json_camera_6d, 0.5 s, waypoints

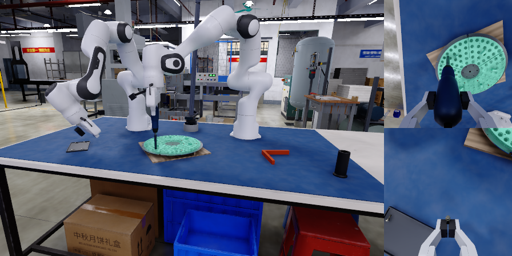R -474 33 1075, 39 70 60, 71 19 -68, 2. L -169 -73 981, -1 97 24, -2 -24 97, 36. Camera 380, 1 -97 -24
{"right": {"position": [-0.474, 0.033, 1.075], "rotation": [0.590, -0.692, 0.415, 0.705, 0.192, -0.683], "gripper": 0.002}, "left": {"position": [-0.169, -0.073, 0.981], "rotation": [-1.000, -0.004, -0.026, -0.025, -0.239, 0.971], "gripper": 0.036}}

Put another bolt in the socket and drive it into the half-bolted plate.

{"right": {"position": [-0.419, 0.028, 1.061], "rotation": [0.524, -0.843, 0.119, 0.538, 0.220, -0.814], "gripper": 0.000}, "left": {"position": [-0.169, -0.071, 0.982], "rotation": [-1.000, -0.003, -0.028, -0.026, -0.239, 0.971], "gripper": 0.027}}
